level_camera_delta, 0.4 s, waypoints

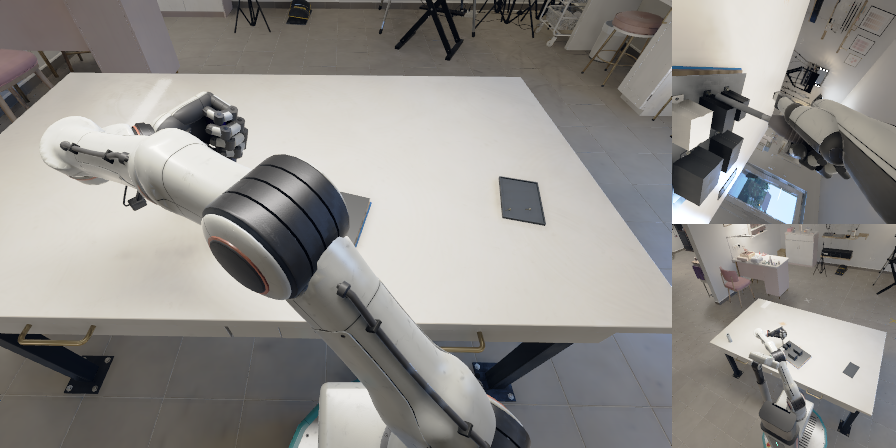R -148 414 541, 96 29 1, -3 5 100, 0, tips 93 135 113, 31 45 97, 8 45 81, -16 45 73, -41 60 63. Base. Head 0 50. Camera 592, 0 77 64, 100 0 0

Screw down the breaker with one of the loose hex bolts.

R503453502500500501500t498500501i500500495m500503500r500502497l500500500
